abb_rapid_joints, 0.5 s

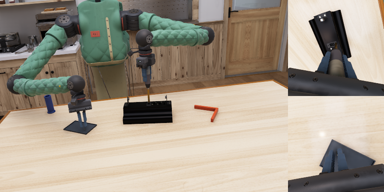R joints 52 35 -62 102 49 -90 49, 801 -114 40, 26 3 -97, 13 -99 0, 10. L joints 72 52 -71 115 -98 99 -70, 704 238 214, 0 -1 -100, -76 65 -1, 31. Torso joints 663. Base. Camera 1909 113 635, -92 8 -39, 12 99 -8
T_ROB_R: MoveAbsJ [52.2,34.5,-62.1,102.4,48.8,-89.9,49.3], vmax, fine, tool0;
T_ROB_R: g_MoveTo 10.1;
T_ROB_L: MoveAbsJ [72.2,52.2,-70.5,114.8,-98.1,98.6,-70.3], vmax, fine, tool0;
T_ROB_L: g_MoveTo 30.8;
Set_torso [662.6];
Set_base [0.0,0.0,0.0];

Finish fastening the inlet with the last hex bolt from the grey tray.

T_ROB_R: MoveAbsJ [51.4,34.7,-62.5,101.6,48.7,-87.7,46.6], vmax, fine, tool0;
T_ROB_L: MoveAbsJ [71.9,52.3,-70.7,114.8,-98.5,98.4,-70.3], vmax, fine, tool0;
T_ROB_L: g_MoveTo 20.9;
